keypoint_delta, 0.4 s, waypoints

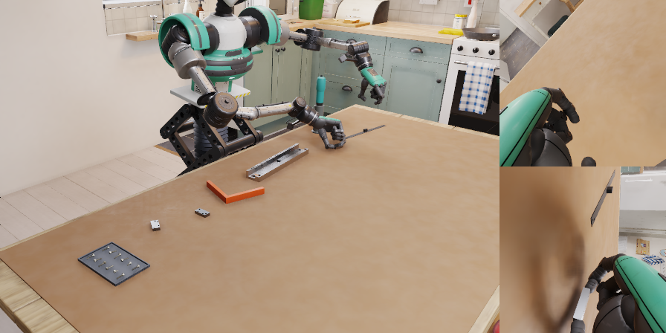R 342 650 1644, 45 68 -58, 79 0 61, 22, tips 17 21 107, 17 71 107, 6 45 63, -10 43 56, -22 42 51. L 473 516 1770, 0 100 0, -56 0 83, 29, tips 16 -17 107, 16 -77 108, 7 -44 74, -10 -40 66, -21 -39 60. Base. Camera 658, 0 41 91, 100 -1 0

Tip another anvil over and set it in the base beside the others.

R500504500512500509488500491t500510498i501490496m500500501r500499500l500500500 L500500500497500504502500497t500500500i500501500m500500500r500500500l500500500 B500500500
